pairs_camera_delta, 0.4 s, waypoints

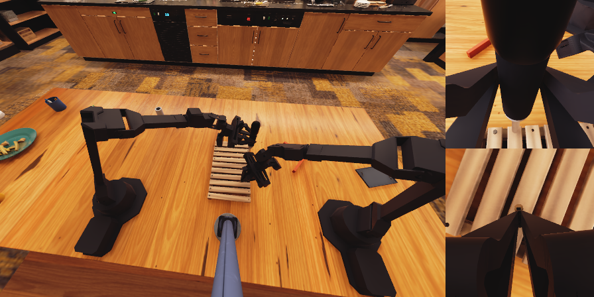R 89 137 637, -43 65 63, -33 -76 56, 2. L 131 -41 635, 90 35 24, -16 81 -57, 29. Camera 659, 0 -59 -81

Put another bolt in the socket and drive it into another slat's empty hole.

R: position x=+2 y=+9 z=+7 rotation rx=-0.1 ry=+0.1 rz=+0.2 grip=-2 | L: position x=+0 y=+0 z=+0 grip=-5
